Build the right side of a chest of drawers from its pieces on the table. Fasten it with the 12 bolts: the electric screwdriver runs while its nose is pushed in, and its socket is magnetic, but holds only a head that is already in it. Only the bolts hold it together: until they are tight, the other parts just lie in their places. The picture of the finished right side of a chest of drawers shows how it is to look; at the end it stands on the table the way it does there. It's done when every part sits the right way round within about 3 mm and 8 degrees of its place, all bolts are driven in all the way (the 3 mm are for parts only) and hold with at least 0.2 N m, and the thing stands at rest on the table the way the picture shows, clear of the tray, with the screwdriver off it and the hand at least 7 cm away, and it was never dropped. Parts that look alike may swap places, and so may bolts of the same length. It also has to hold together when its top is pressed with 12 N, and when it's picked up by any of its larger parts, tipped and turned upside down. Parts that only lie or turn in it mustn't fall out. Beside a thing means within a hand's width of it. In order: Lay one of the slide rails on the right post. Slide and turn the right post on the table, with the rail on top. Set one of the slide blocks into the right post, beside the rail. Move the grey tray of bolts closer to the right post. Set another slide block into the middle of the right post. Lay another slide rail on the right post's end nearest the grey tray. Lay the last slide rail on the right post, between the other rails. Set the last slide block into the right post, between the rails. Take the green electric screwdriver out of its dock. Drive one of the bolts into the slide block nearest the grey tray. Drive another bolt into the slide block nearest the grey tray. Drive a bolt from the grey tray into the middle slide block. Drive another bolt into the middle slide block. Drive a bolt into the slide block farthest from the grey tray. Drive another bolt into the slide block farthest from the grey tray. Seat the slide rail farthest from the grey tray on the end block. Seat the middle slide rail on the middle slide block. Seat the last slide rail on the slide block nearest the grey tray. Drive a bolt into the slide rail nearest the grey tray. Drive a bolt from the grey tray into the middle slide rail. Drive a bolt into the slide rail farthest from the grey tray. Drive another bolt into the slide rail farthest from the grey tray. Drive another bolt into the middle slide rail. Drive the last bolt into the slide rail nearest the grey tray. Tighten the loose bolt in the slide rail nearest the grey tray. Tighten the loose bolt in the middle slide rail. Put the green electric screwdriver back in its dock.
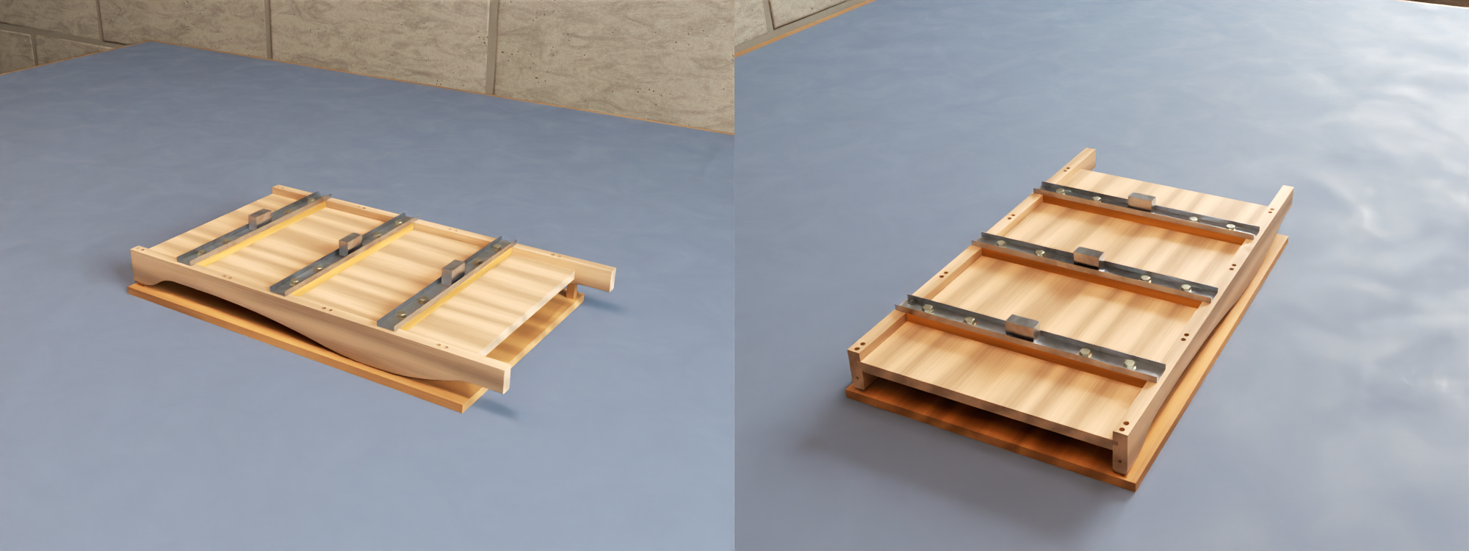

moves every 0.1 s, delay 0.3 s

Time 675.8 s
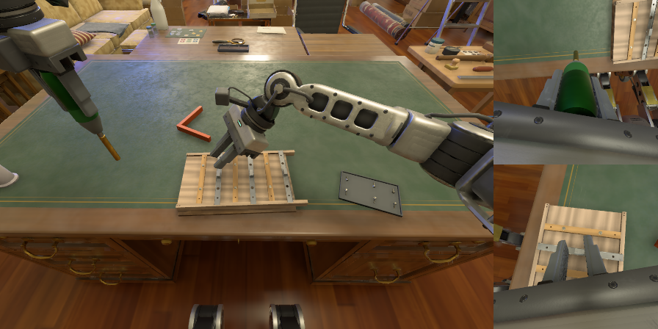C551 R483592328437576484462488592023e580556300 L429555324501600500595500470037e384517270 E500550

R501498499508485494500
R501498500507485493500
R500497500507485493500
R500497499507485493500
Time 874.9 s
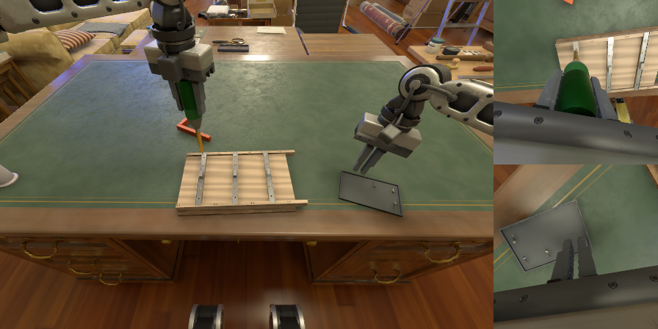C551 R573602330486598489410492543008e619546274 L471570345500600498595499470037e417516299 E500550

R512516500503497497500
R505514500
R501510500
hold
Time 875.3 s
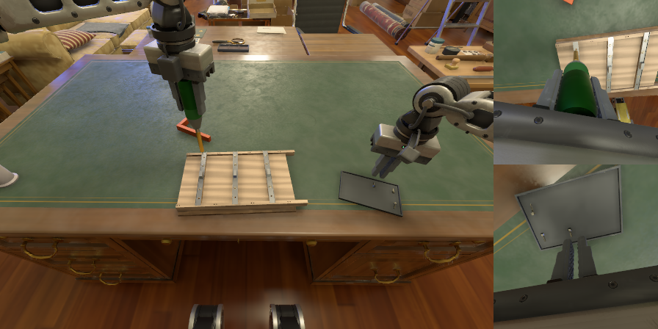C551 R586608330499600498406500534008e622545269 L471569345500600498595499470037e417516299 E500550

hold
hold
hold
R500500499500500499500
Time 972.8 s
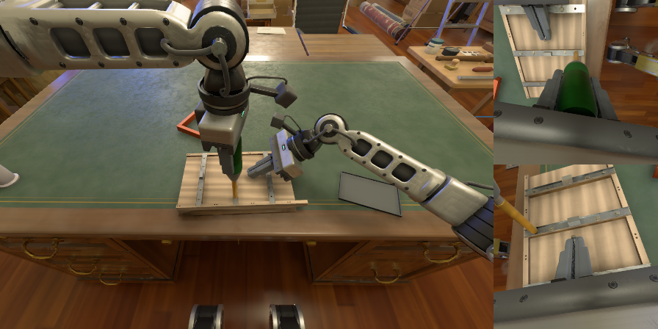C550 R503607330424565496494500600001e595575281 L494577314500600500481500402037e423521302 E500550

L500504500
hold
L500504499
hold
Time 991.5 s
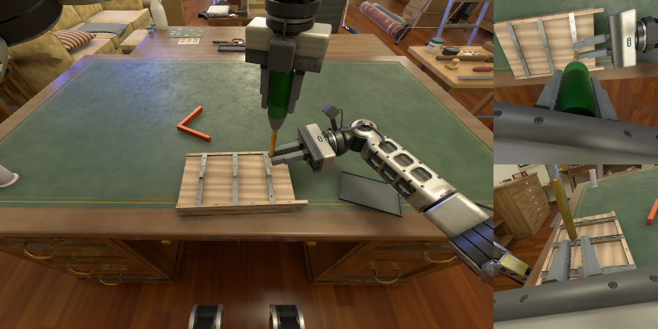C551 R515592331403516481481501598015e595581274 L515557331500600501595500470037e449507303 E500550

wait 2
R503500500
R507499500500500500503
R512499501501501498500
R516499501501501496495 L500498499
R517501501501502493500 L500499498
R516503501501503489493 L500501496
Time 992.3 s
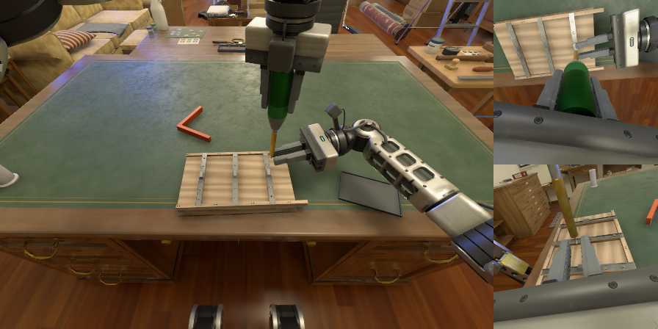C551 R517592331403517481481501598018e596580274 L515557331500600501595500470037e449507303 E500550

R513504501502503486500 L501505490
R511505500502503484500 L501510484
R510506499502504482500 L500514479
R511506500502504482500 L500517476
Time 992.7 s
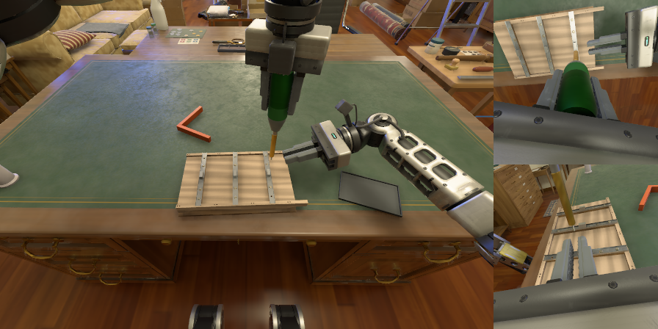C551 R524593332406530485485501599008e601577273 L515558329501600501595500470037e448507303 E500550

R510506499502504484500 L500517476
R508505499502503486503 L500515479
R506503499501502490503 L501510485
R504502500501501493503 L501506491
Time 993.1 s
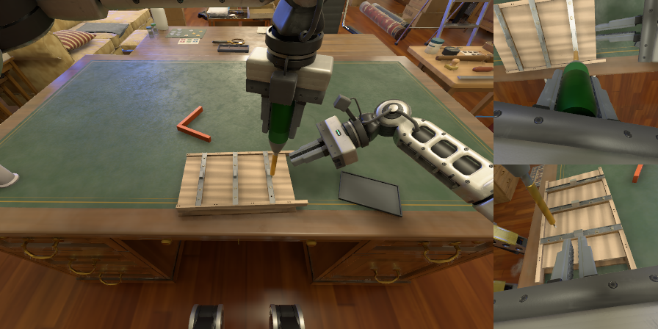C551 R529596332416553492491501600008e607571272 L516565320501600501595500470037e446509303 E500550

R502501500501501496496 L501503495
hold
R500500499
hold
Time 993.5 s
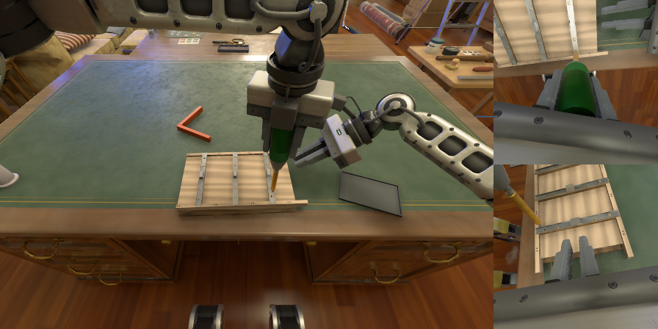C551 R531597332424565496494500600005e610567272 L516570314500600501595500470037e445510304 E500550

hold
hold
hold
hold
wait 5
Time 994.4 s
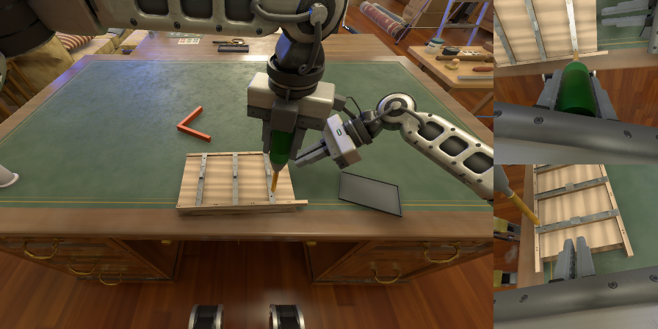C551 R531597331424565496494499600005e610567272 L516570314500600501595500470037e445510304 E500550

hold
hold
hold
hold
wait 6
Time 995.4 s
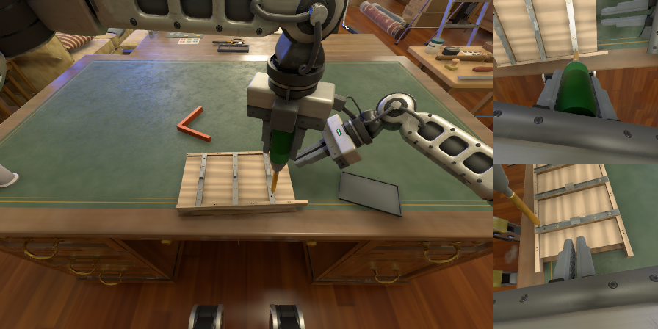C551 R531597331424565496494499600005e610567272 L516570314500600501595500470037e445510304 E500550

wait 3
L500500500
L499502500
L499505499
L499505499
L499504500
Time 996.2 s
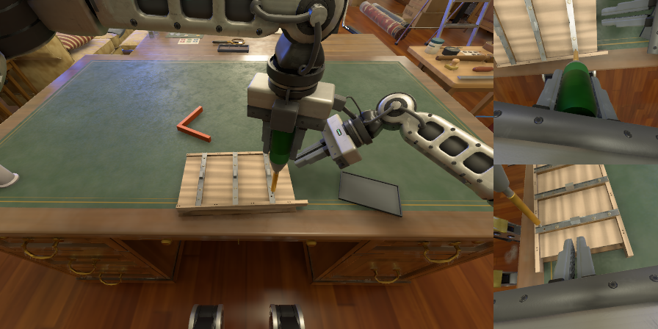C551 R531597331424565496494499600005e610567272 L516570314500600501595500470037e445510304 E500550

L500503501
hold
L501500500
L500500500
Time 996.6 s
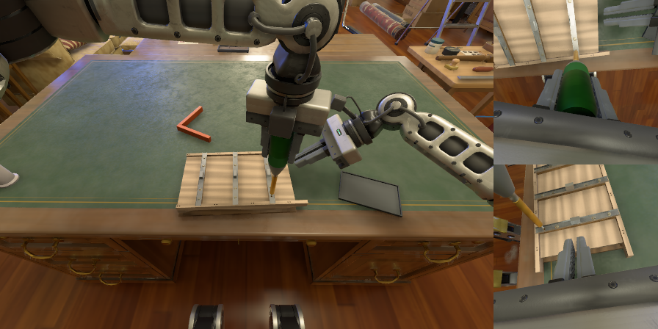C551 R531597331424565496494499600005e610567272 L516572314500600501595500470037e445512304 E500550

hold
L500499499
L501499499
L501499500
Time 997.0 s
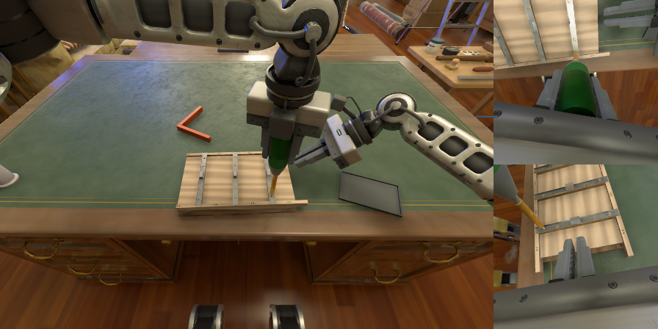C551 R531597331424565496494499600005e610567272 L516573314500600501595500470037e445512304 E500550

L501499501
L500500501
L499499501
L498499500
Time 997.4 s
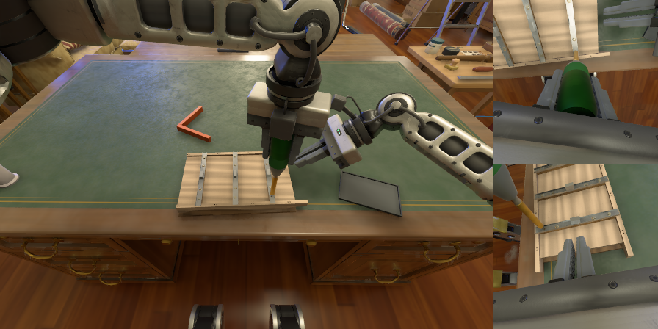C551 R531597331424565496494499600005e610567272 L516573314500600501595500470037e445512304 E500550

L499499498
hold
L500500499
L500500500
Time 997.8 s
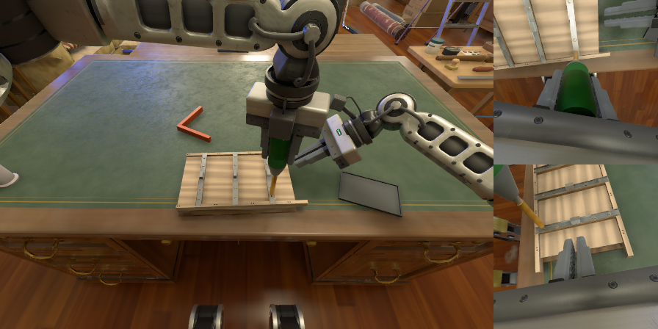C551 R531597331424565496494499600005e610567272 L516574314500600501595500470037e445512304 E500550

hold
hold
L500499500
hold
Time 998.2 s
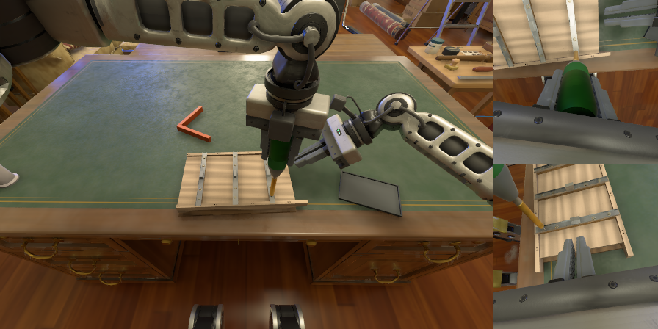C551 R531597331424565496494499600005e610567272 L516574314500600501595500470037e445512304 E500550

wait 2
L500499500
R498502500 L500500500
R497504500
R495508499 L500501500
R493511499
R491514499 L500500499
R491515499
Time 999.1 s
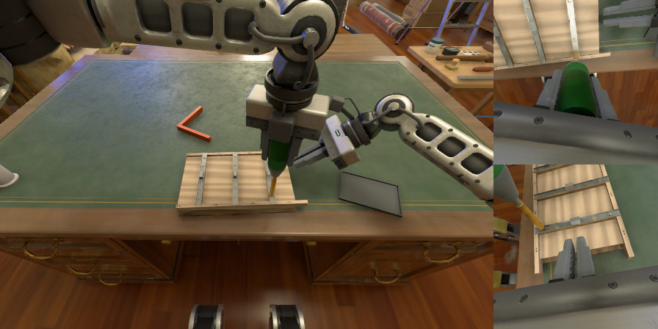C551 R530598331424565496494499600005e610567272 L516574314500600501595500470037e445513304 E500550

R491514499
R493512499 L501499500
R495508500 L501499501
R497504501
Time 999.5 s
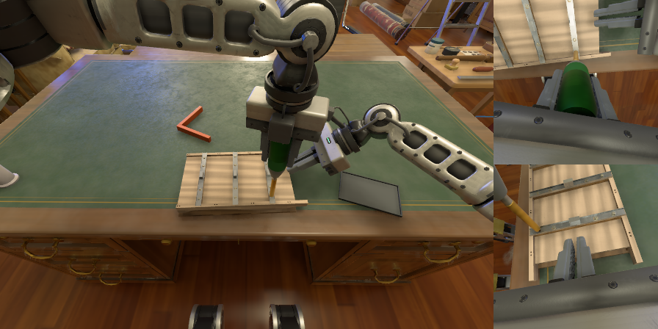C551 R527603331424565496494499600005e608570273 L516575314500600501595500470037e445513304 E500550

L499499501
R500500500 L498500500
L499500499
L501500498
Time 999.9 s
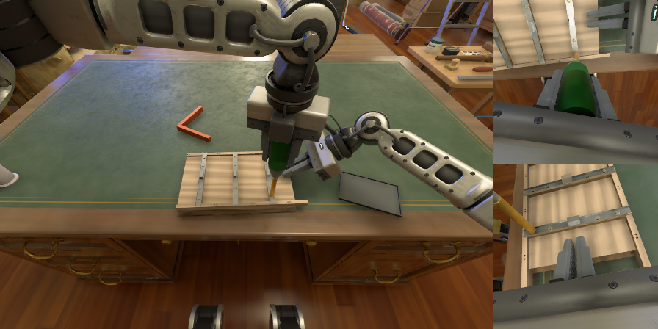C551 R524607331424565496494499600005e606571273 L516575314500600501595500470037e445513304 E500550

L502500499
L502499501
L500499501
L498499501
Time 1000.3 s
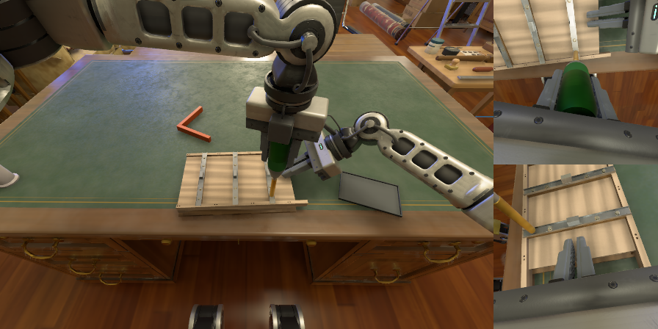C551 R524607331424565496494499600005e606572273 L516575314501600501595500470037e445513304 E500550

L499499499
L499499498
L500499499
L501500500
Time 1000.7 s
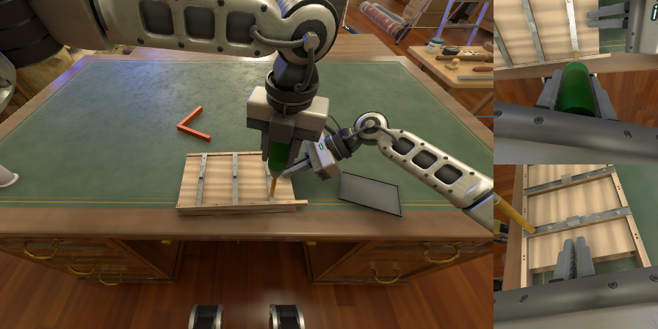C551 R524607331424565496494499600005e606572273 L516575314501600500595500470037e445513304 E500550

L501501500
L500502500
L499503500
L499504500
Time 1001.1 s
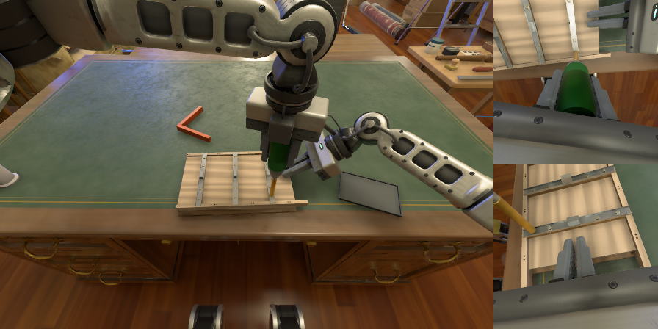C551 R524607331424565496494499600005e606571273 L516575314500600501595500470037e445513305 E500550

L500505500
L500505500
hold
L500504500
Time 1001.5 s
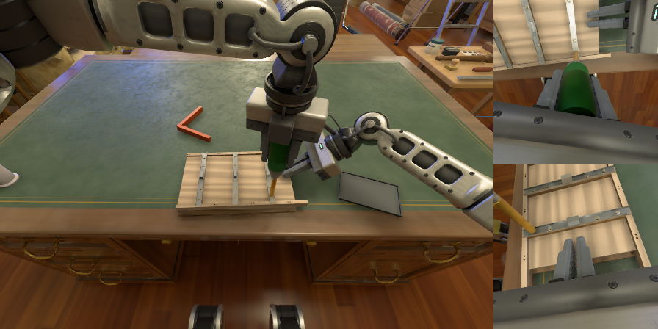C550 R524607331424565496494499600005e606572273 L516576314501600501595500470037e445513305 E500550

hold
hold
hold
hold
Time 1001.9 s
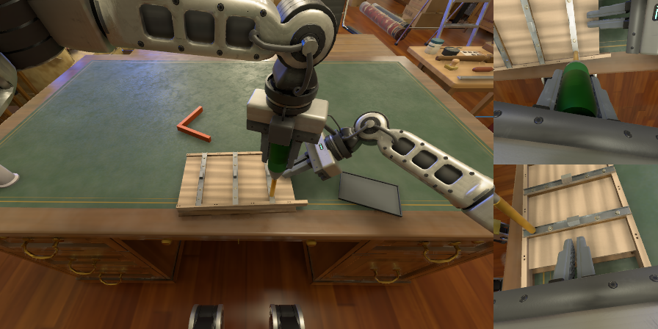C550 R524607331424565496494499600005e606572273 L516576314500600501595500470037e445514305 E500550

L500504500
hold
hold
L500504499
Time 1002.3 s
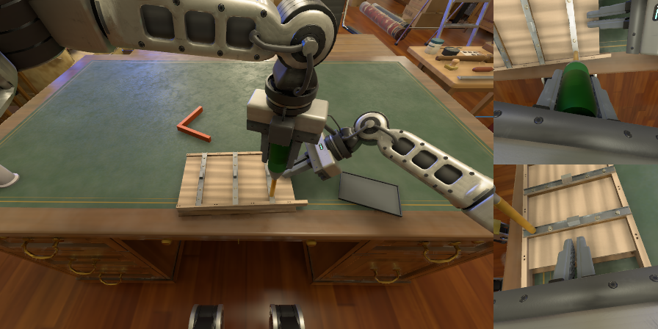C550 R524607331424565496494499600005e606572273 L516576314500600501595500470037e445514305 E500550

hold
L500505500
hold
L499504500
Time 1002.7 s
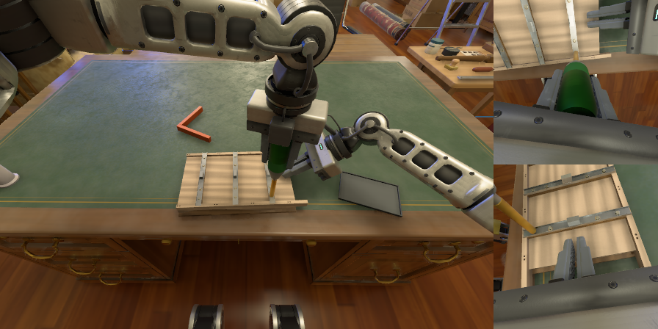C550 R524607331424565496494499600005e606572273 L516576314500600501595500470037e445514305 E500550

hold
hold
hold
L500504499
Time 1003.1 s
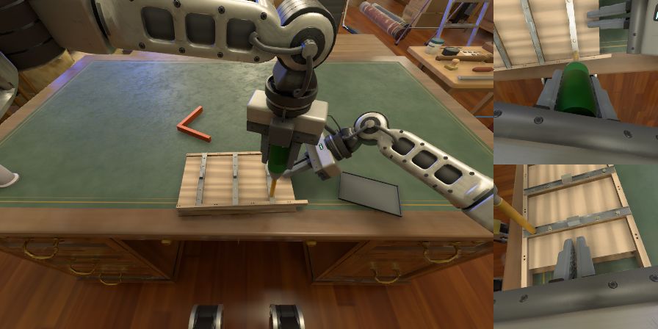C550 R524607331424565496494499600005e606572273 L516577314500600501595500470037e445514305 E500550

hold
L500504500
hold
hold
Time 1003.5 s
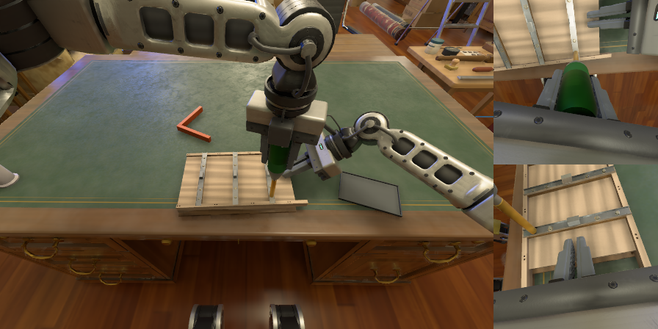C550 R524607331424565496494499600005e606572273 L516577314501600501596500470037e445514305 E500550

L499504499
hold
hold
hold
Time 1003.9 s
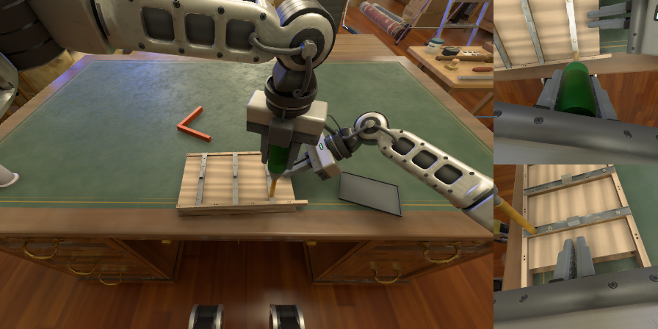C550 R524607331424565496494499600005e606572273 L516577314500600501595500470037e445514305 E500550

hold
L500504500
hold
L499504500
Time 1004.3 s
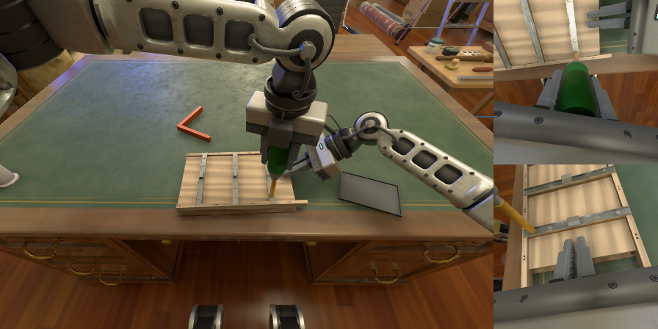C550 R524607331424565496494499600005e606572273 L516577314501600501595500470037e445514305 E500550

L499504500
hold
hold
L500504500
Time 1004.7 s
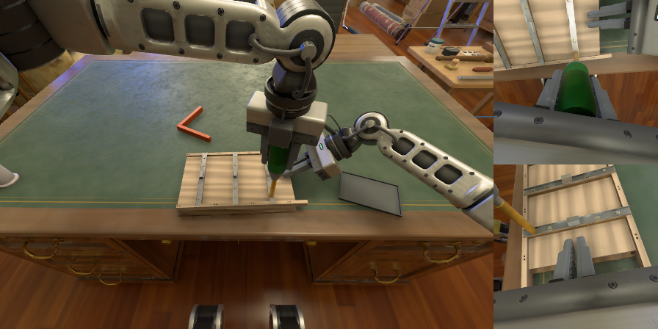C550 R524607331424565496494499600005e606572273 L516577314501600501595500470037e445514305 E500550

hold
hold
hold
hold
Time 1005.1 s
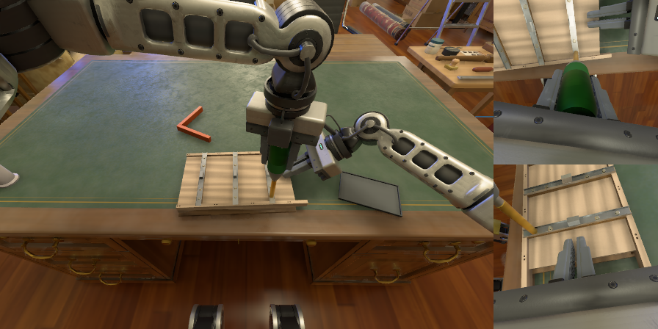C550 R524607331424565496494499600005e606572273 L516577314501600501595500470037e445514305 E500550

hold
hold
hold
hold
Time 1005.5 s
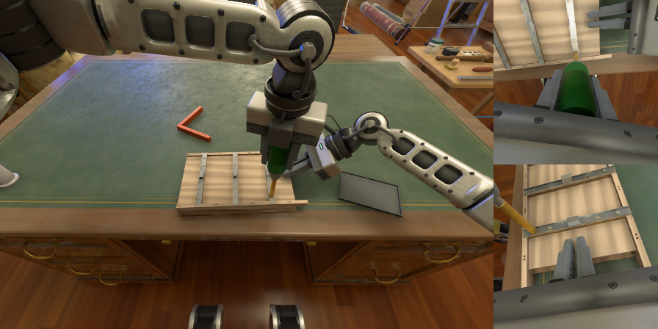C550 R524607331424565496494499600005e606572273 L516577314500600501596500470037e445514305 E500550

hold
hold
hold
hold
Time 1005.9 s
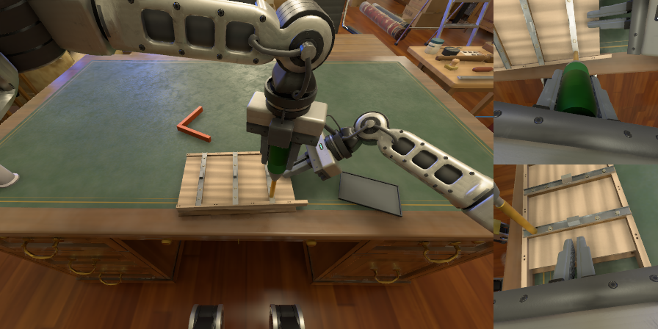C550 R524607331424565496494499600005e606572273 L516577314500600501595500470037e445514305 E500550

hold
hold
hold
hold
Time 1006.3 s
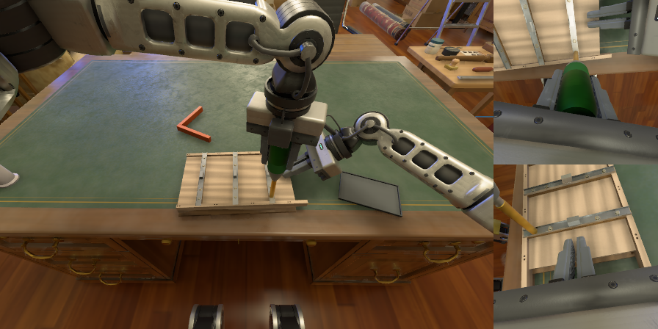C550 R524607331424565496494499600005e606572273 L516577314500600501595500470037e445514305 E500550

hold
hold
hold
hold
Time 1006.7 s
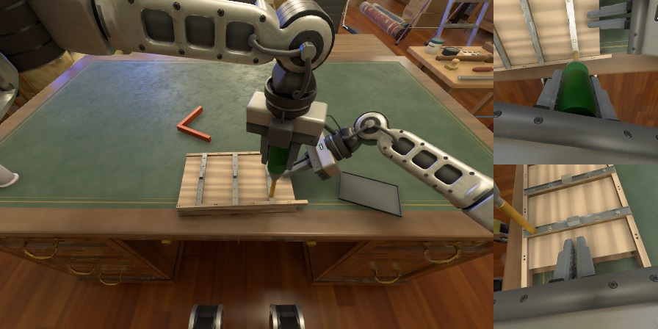C550 R524607331424565496494499600005e606572273 L516577314501600501595500470037e445514305 E500550

hold
hold
hold
hold
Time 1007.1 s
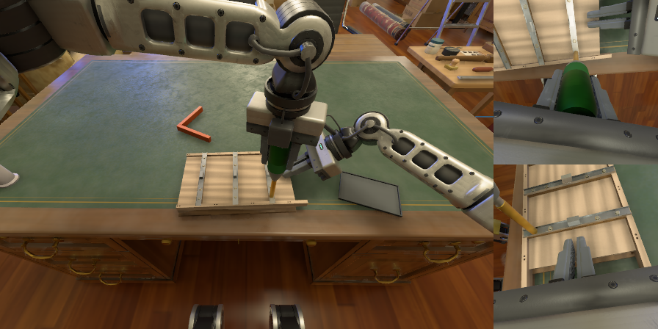C550 R524607331424565496494499600005e606572273 L516577314501600501595500470037e445514305 E500550

L500503500
R500502500 L500501500
R500504500 L500500500
R500505500 L500499500
